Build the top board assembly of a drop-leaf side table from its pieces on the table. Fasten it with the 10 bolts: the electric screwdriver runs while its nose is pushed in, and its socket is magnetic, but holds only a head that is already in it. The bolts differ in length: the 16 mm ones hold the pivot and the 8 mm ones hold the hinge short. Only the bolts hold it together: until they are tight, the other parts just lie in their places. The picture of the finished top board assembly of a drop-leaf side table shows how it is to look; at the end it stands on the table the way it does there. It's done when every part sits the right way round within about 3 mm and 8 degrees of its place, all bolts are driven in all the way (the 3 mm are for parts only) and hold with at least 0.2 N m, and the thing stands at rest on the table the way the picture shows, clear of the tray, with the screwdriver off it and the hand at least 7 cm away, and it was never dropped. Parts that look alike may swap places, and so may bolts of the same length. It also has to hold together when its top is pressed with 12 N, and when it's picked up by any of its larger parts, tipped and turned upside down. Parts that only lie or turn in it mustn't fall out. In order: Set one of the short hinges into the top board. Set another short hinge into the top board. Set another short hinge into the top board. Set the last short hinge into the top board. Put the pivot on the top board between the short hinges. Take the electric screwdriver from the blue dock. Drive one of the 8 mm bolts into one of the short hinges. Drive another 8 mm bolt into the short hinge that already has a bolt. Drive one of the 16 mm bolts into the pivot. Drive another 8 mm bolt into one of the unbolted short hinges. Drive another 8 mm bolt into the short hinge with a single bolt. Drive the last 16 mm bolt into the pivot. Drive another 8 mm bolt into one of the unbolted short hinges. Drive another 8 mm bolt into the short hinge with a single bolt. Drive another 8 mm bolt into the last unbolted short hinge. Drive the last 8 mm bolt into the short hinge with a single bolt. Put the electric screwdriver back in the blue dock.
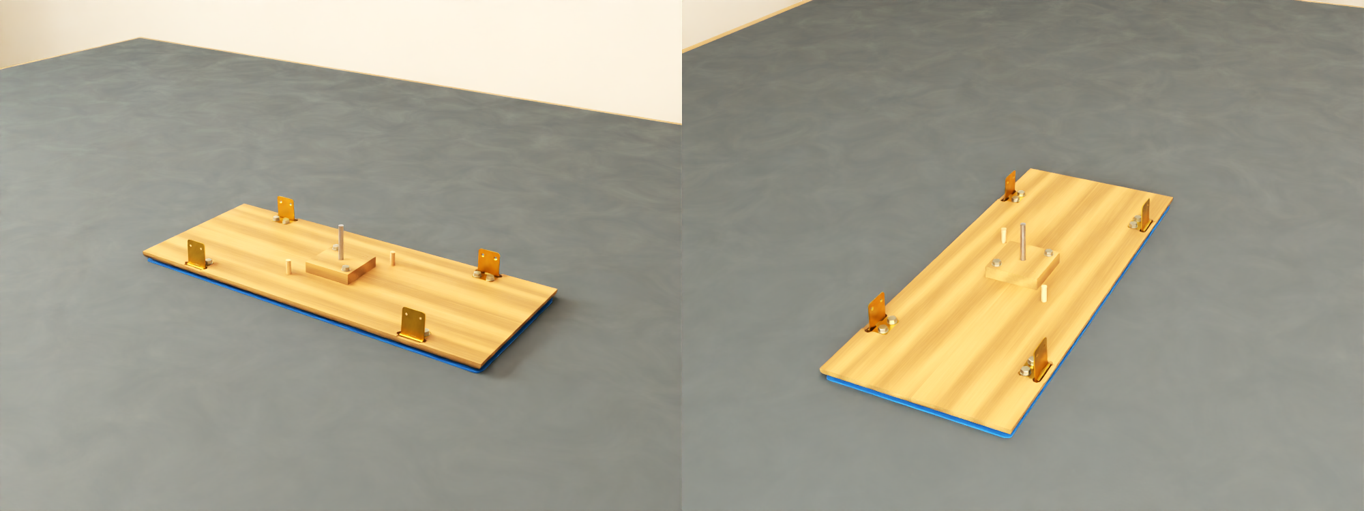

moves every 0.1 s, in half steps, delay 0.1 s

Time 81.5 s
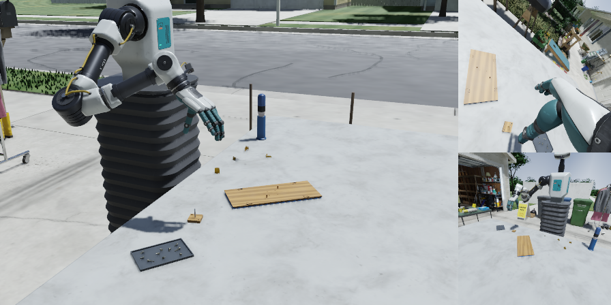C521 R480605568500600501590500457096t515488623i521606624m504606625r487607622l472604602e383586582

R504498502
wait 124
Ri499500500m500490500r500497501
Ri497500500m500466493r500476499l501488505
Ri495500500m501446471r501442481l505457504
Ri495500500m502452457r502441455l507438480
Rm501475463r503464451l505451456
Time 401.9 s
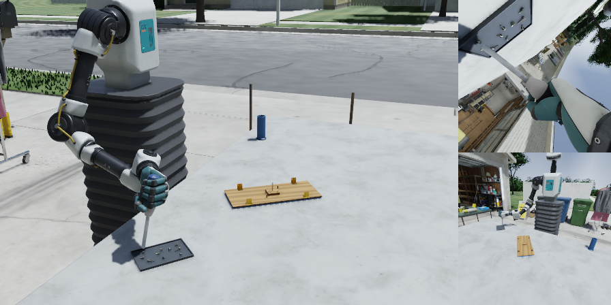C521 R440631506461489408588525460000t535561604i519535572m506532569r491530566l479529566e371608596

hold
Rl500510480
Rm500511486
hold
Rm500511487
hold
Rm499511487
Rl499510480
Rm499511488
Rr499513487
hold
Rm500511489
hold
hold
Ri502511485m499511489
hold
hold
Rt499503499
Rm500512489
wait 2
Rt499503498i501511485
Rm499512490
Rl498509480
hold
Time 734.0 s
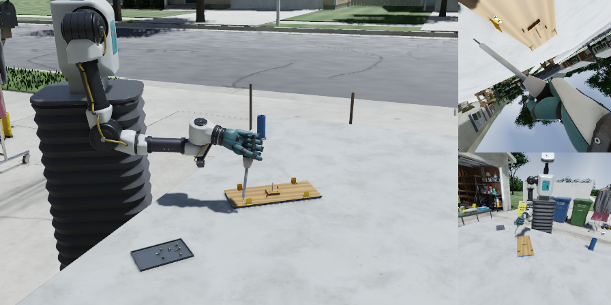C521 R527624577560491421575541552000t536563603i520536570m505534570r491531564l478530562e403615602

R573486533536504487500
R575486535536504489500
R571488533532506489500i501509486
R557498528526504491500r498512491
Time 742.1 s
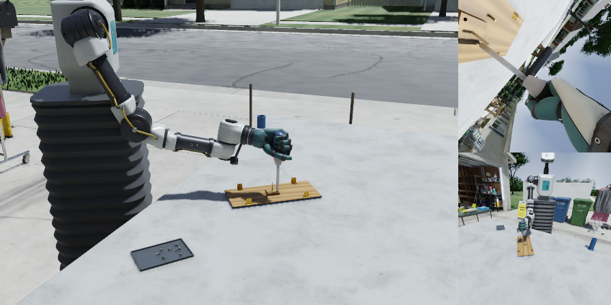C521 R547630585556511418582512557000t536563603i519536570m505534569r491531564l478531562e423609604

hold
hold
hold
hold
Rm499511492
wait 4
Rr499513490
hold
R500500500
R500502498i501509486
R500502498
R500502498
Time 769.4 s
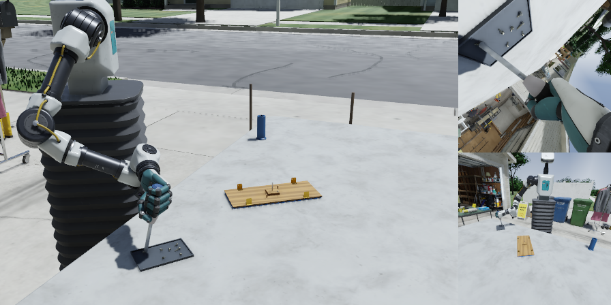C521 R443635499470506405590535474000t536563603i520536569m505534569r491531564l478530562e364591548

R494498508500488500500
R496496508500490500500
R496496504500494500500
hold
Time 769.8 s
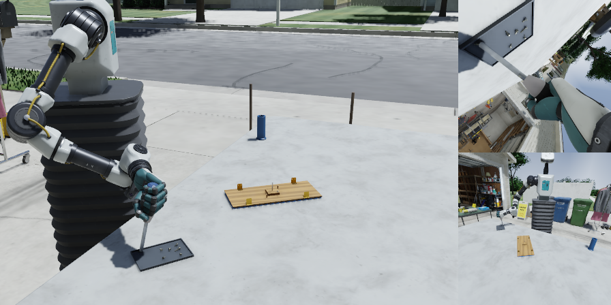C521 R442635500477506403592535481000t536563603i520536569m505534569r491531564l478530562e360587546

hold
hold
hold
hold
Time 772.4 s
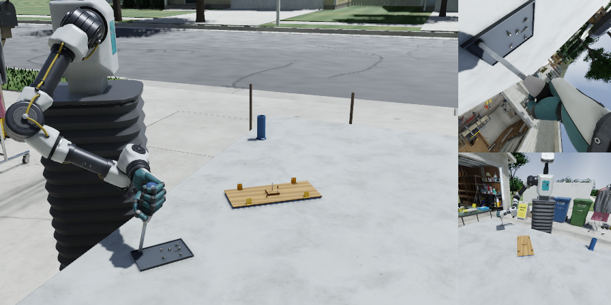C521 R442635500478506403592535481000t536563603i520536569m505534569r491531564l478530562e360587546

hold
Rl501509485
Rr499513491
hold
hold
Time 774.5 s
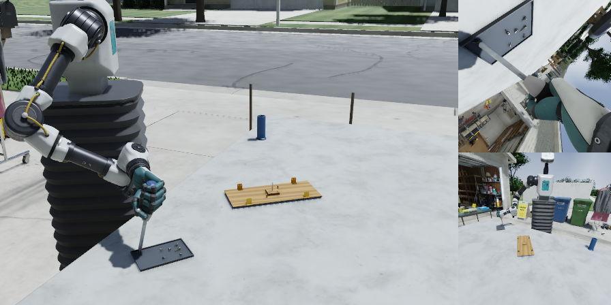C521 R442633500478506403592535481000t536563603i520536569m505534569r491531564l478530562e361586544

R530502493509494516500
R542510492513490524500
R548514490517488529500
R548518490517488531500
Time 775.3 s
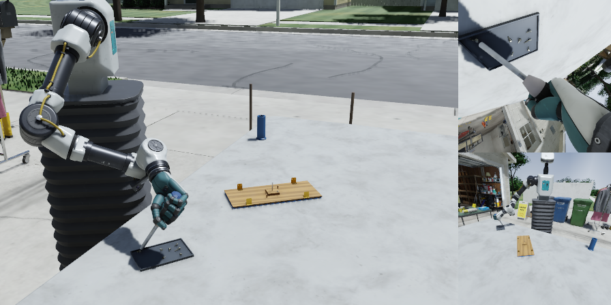C521 R458641495487518402574568503000t536563603i520536569m505534569r491531564l478530562e375591544

R540528499517488531500
R538530501517488531500
R536534503517488531500
R534536503517488531500
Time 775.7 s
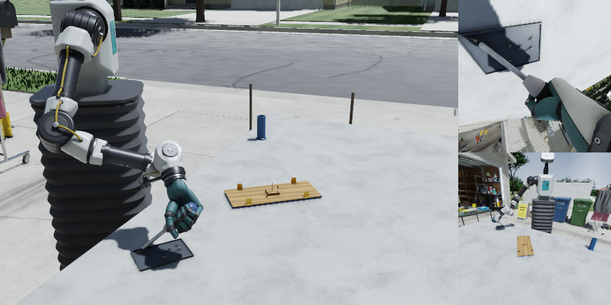C521 R467648495491526404556581516000t536563603i520536569m505534569r491531564l478531562e386597549

R532536505517488529500
R528536507517486531500
R524532507515488527500
R516526509513492520500
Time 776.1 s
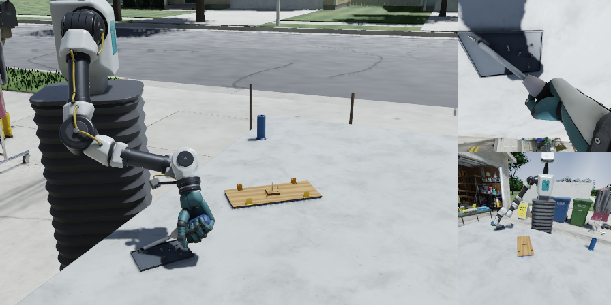C521 R473657496493534406535589530000t536563603i520536569m505534569r491531564l478531562e399601555

R510514506509494514500
hold
R500496502
Ri501509486
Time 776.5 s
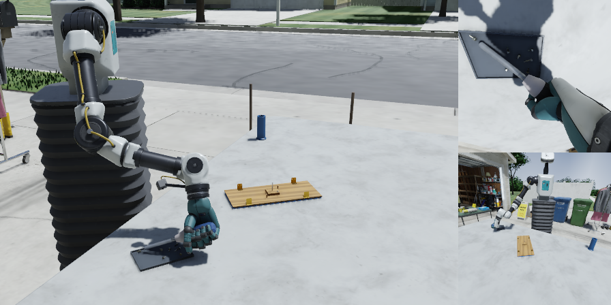C521 R475661496493538408526590535000t536563603i520536569m505534569r491531564l478531562e403602557

hold
hold
hold
hold
hold
hold
hold
Rr498512490
hold
Rl501509486
hold
hold
hold
hold
hold
hold
Rr499512491
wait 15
Rl502509485
hold
hold
hold
Rr498512491
hold
hold
hold
hold
hold
hold
hold
R500498510500494500500
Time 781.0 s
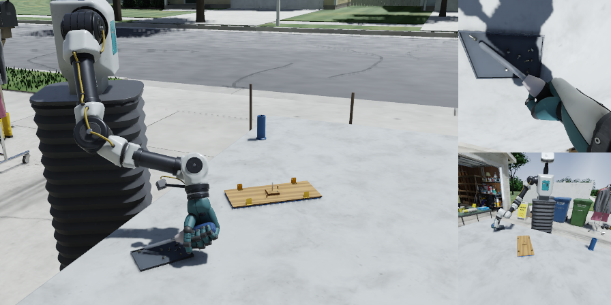C521 R475661496493538408526590535000t536563603i520536569m505534569r491531564l478531561e403602557

R501502522500484500500i500510486
R499506524502484500500
R496506514
R494504506
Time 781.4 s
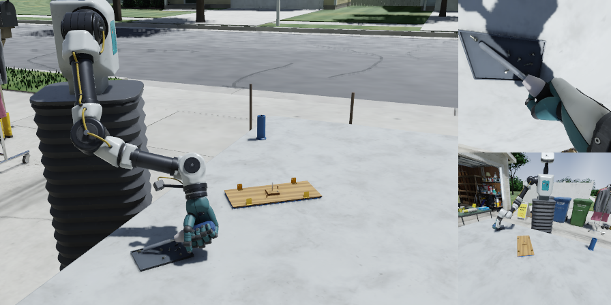C521 R475662500501538408524590537000t536563603i520536569m505534569r491531564l478531561e399603558

R494504504
R494500504
R492498502
R490496502500498500500
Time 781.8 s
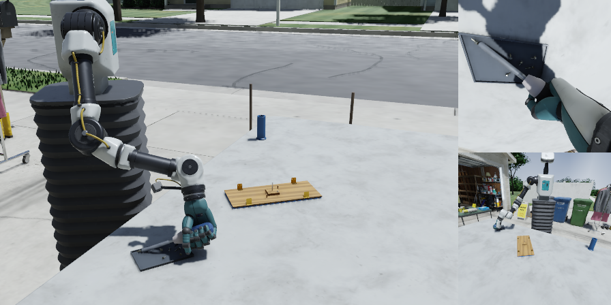C521 R474663500501538408523590538000t536563603i520536569m505534569r491531564l478531561e398603558

R486496503
R487498518500490500500
R495498534500476500500
R497498538502474498500
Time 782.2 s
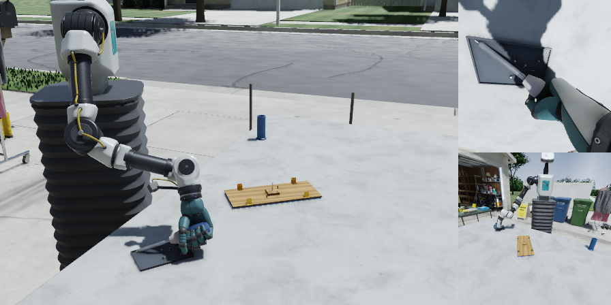C521 R472664502506538408521590538000t536563603i519536569m505534569r491531564l478531562e393603557

R495496526502482498500m500511492l501509486
hold
R496498504500498500500
R498498502
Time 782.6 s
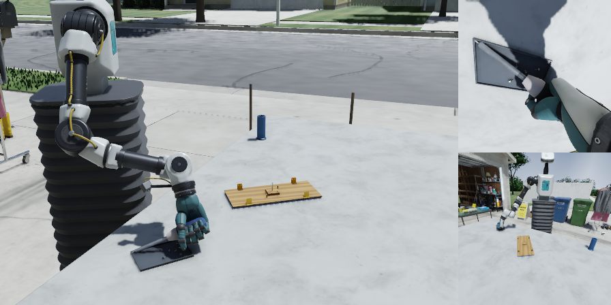C521 R472663506517538409516590541000t536563603i519536569m506534569r491531564l478531562e389603557

hold
Ri501510487
R502494502
R504492504l501508485
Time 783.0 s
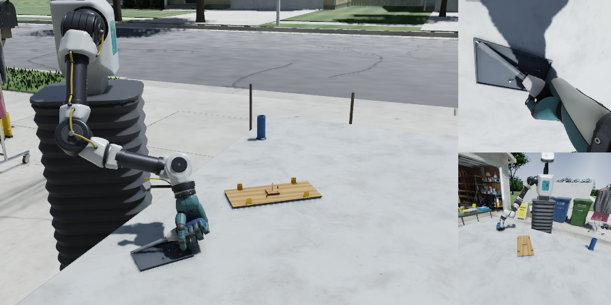C521 R472664506517538409516590541000t536563603i520536569m506535569r491532564l478531562e389603557

R508490504
R514488502
R516484501r499512491
R518484503
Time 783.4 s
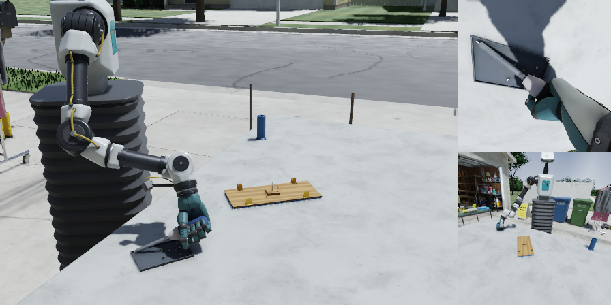C521 R474662506517538409516590541000t536563603i520536569m506535569r491532564l478531561e391603557

R520484503l502509485
R516490503i501509486
hold
hold
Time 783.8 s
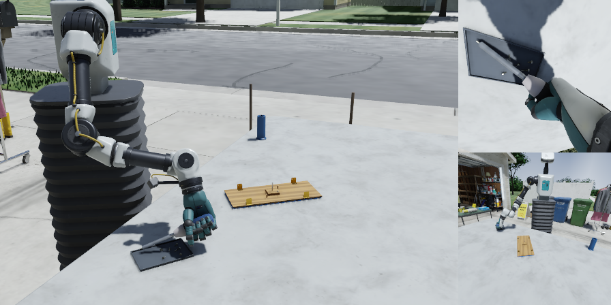C521 R477661506517538409516590541000t536563603i520536569m506535569r491532564l478531561e394604558

hold
R500494502
hold
hold
R500496502
Rm499510492
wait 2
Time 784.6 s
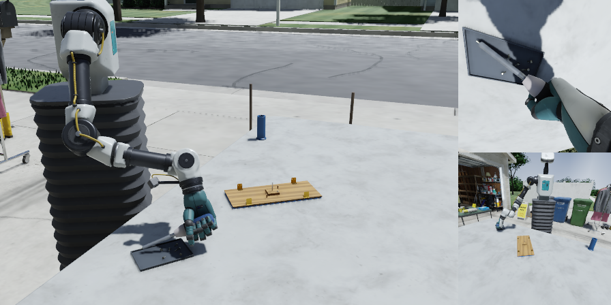C521 R477661506517538409516590541000t536563603i520536569m506534569r491532564l478531561e394603558

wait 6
Rr498512490
hold
Ri500509486
hold
hold
Rr498512491
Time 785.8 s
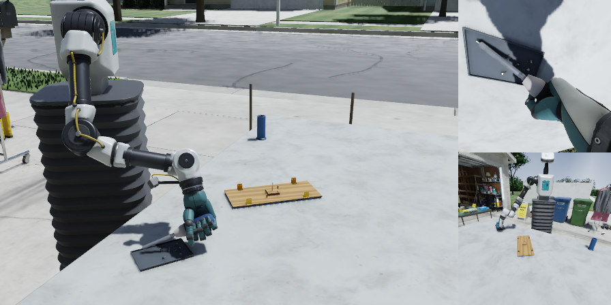C521 R477661506517538409516590541000t536563603i520536569m505534569r491531564l478531561e394603558

hold
hold
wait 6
Ri501509486
hold
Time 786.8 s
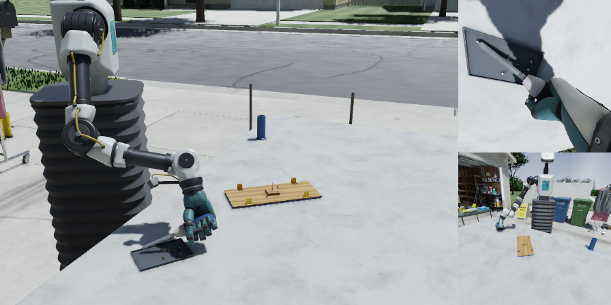C521 R477661506517538409516590541000t536563603i520536569m505534569r491531564l478531561e394603558

Rr499512491
hold
hold
hold
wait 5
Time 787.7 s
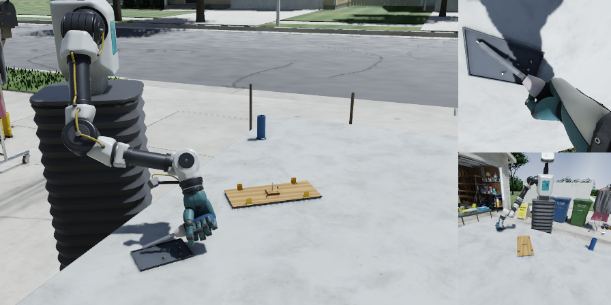C521 R477661506517538409516590541000t536563603i520536569m505534569r491531564l478531561e394603558

Rm500511493
hold
Rl502509484
hold
B503505500
B508514500
Ri500509486 B515526501
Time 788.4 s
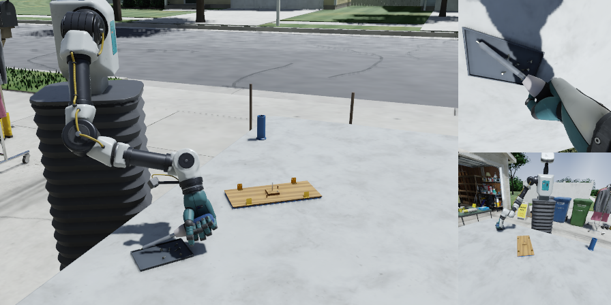C521 R478661507517538409517590541000t536563603i520536569m506535569r491531564l478531561e395603560

B521537501
B527546501
Rm499510492 B531552501
B532555501
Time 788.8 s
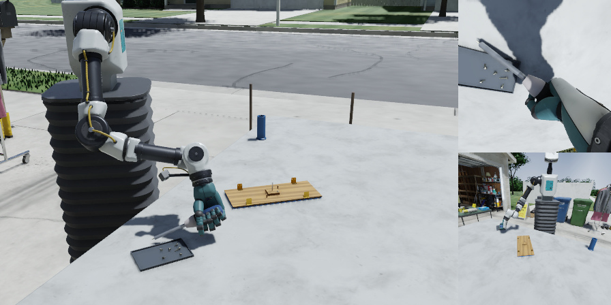C521 R486660525517538409516590541000t536563603i520536569m506535569r491531564l478531561e404604580

B532555501
Rr498512491 B530552501
B527546501
B523539501
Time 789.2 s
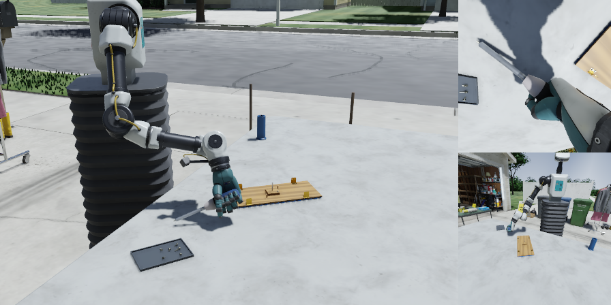C521 R499660549517538409516590541000t536563603i520536569m505534569r491531564l478531561e416603602

B517529501
Rl501509485 B510517501
hold
hold
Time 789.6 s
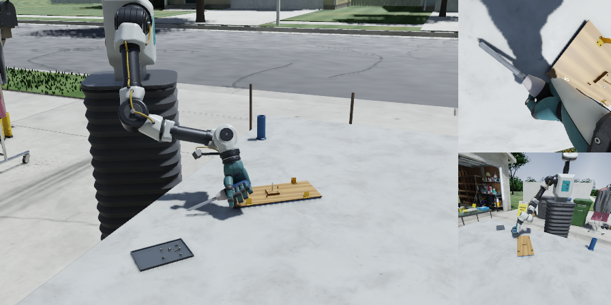C521 R505660560517538409516590540000t536563603i520536569m505534569r491531564l478531561e420603611

hold
hold
Rl502509485
hold
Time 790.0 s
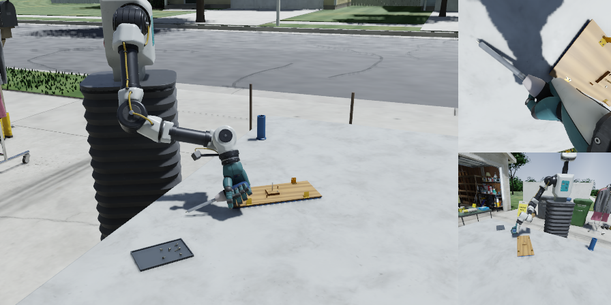C521 R504661559518538409516590541000t536563603i520536569m505534569r491531564l478531561e420603611

hold
Ri501509486
hold
hold
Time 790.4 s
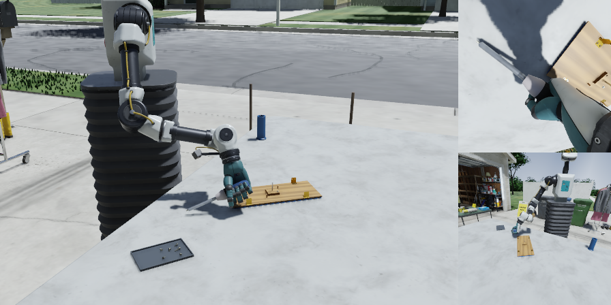C521 R504661560518538409516590541000t536563603i520536569m505534569r491531564l478531561e420603611

hold
hold
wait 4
R500494502m500511493
R500478502
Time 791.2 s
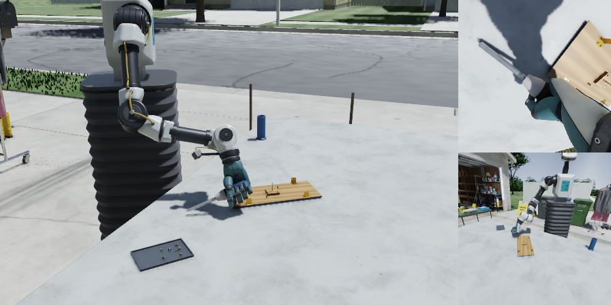C521 R504661559518538409516590541000t536563603i520536569m505534569r491531564l478531561e420603611

R500462500500502500500
R500454494496504494500
R502452486491508486500
R505454480487512478500
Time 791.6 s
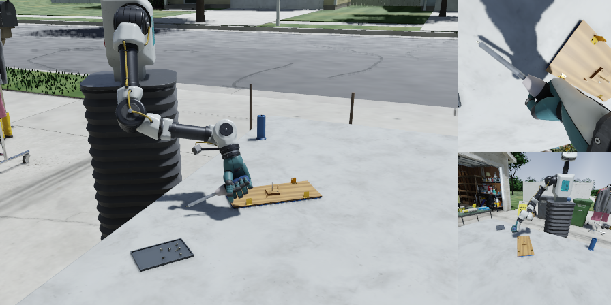C521 R504654558517535408520590538000t536563603i520536569m506535569r491531564l478531561e418601607

R507454478483514473500i500509486
R511454480483512469500
R513452484485510469500
R512452488485508467500
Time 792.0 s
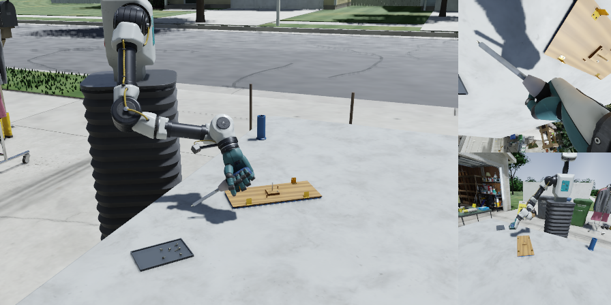C521 R506644553514521403541588525000t536563603i520536569m506535569r491531564l478531561e415599604

R512452494487506466500
R514452499487502466500
R518450503489498466500m499510492
R518452507491496466500
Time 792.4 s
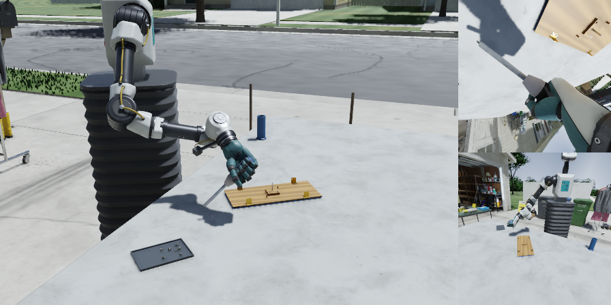C521 R509634551514508401562577515000t536563603i520536569m506535569r491531564l478531561e412597602

R520452511493494464500
R521456519495492464500
R523460527497488466500
R523464533499484468500
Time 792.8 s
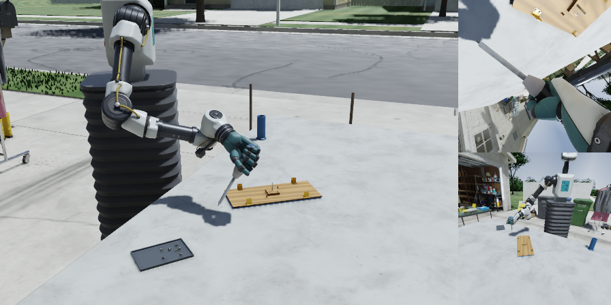C521 R513625554519499402580558515000t536563603i520536569m505534569r491531564l478531561e409595600

R521466539501480468500
R518470547503478470500
R518476551507476474500
R516482555509474476500i501509486
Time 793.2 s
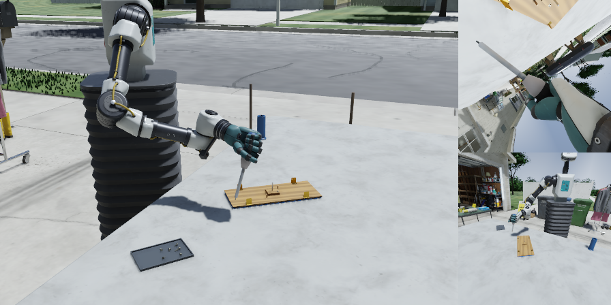C521 R518619562532495405588539528000t536563603i520536569m505534569r491531564l478531561e405593598

R516486559511472478500
R512494562513470482500
R510498568514468487500
R503506572516466493500
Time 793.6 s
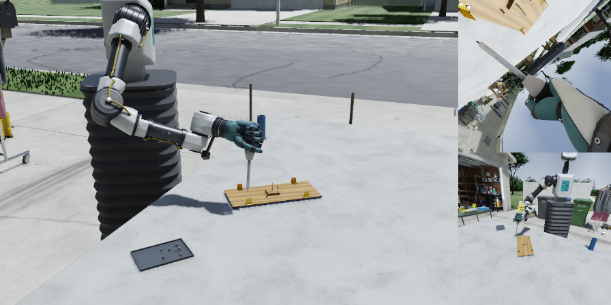C521 R522617575550496414585523548000t536563603i520536569m505534569r491531564l478531561e402590595

R499510574518466497500l501509486
R491520572518468501500
R488526568518470505500
R486534552516476507500r499512491
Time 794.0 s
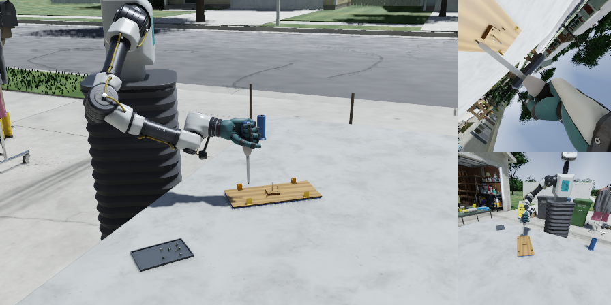C521 R522621591569504427572514568000t536563603i520536569m505534569r491531564l478531561e400586592

R489538534512484506500l502509486
R494536514
R498526506
R500512502
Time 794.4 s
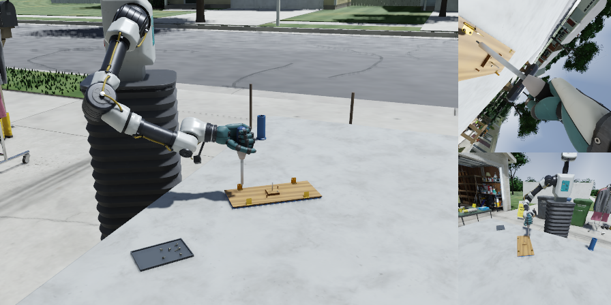C521 R520630597575510435565511576000t536563603i520536569m505534569r491531564l478531561e399587593

hold
Rm500511493
hold
hold
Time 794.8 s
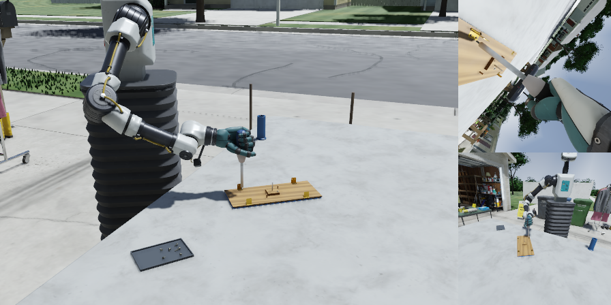C521 R520631597575510435564511576000t536563603i520536569m506535569r491531564l478531561e399587594

Rm499511493
hold
Ri500509486
hold
hold
Rr498512491
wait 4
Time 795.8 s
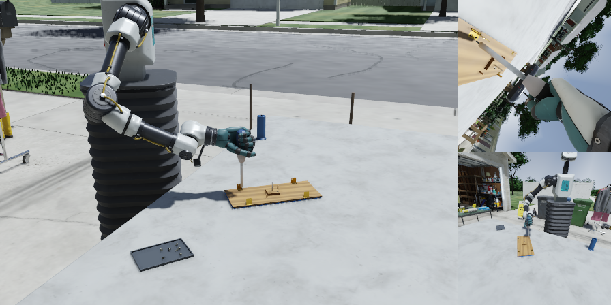C521 R520631597575510435564511576000t536563603i520536569m505535569r491531564l478531561e399587594

hold
hold
hold
hold
hold
Rm500510492
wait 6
Rl501509486
hold
hold
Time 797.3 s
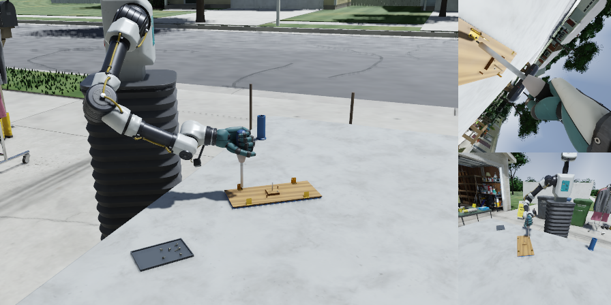C521 R520631597575510435564511576000t536563603i520536569m506534569r491531564l478531561e399587594

Ri501509487m499511493
hold
hold
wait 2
Rr499512491
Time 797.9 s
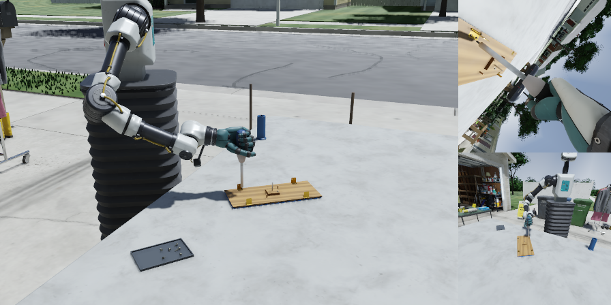C521 R520631597575510435564511576000t536563603i520536569m505535569r491531564l478531561e399587594

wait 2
R502498504
R502498506500498504500
R502500506
R502500504l502509486
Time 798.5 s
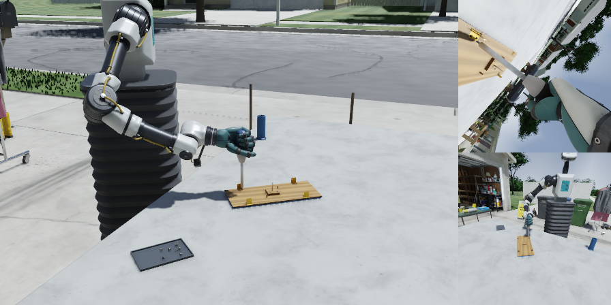C521 R520631597575510435564512576000t536563603i520536569m505535569r491531564l478531561e399587594

R502500504
hold
R500498502
R500498502
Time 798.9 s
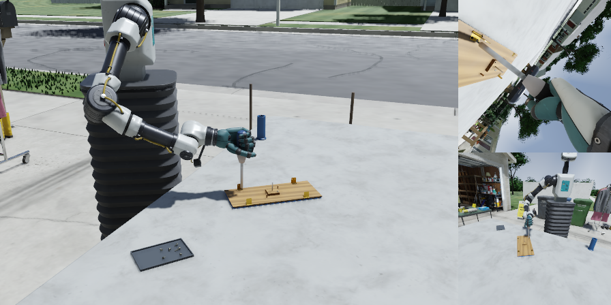C521 R520632598575511435564512576000t536563603i520536569m505535569r491532564l478531561e399588594

R502500502
hold
hold
R500498500m500510492
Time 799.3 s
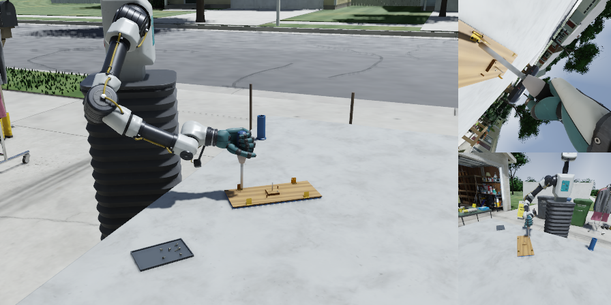C521 R520632597576511435564512576000t536563603i520536569m505535569r491532564l478531561e400588594

R502498496
Rr498512491
R502498502
R502498508
